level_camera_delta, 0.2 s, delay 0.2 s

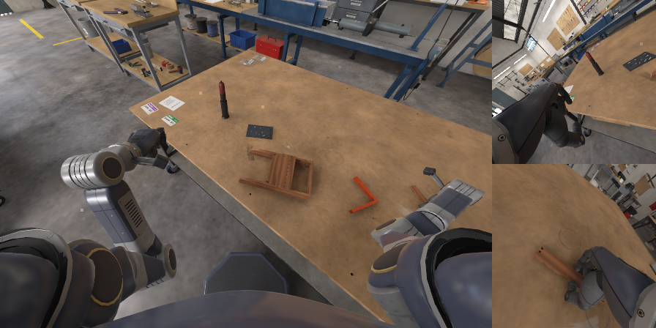R 764 673 252, -1 100 0, 98 1 20, 11, tips 18 29 106, 17 65 107, 6 45 63, -10 43 56, -22 42 51. L -268 415 344, 0 94 34, 0 34 -94, 26, tips 16 -19 106, 16 -75 108, 6 -44 74, -10 -40 66, -21 -39 60. Base. Head 0 55. Camera 669, 0 82 57, 100 0 0

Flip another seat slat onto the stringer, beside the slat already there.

R500473501500500500489t501512495i502488495m500500500r500500500l500500500 L500500500t501501500i500500500m500500499r500500500l500501500 B500500500
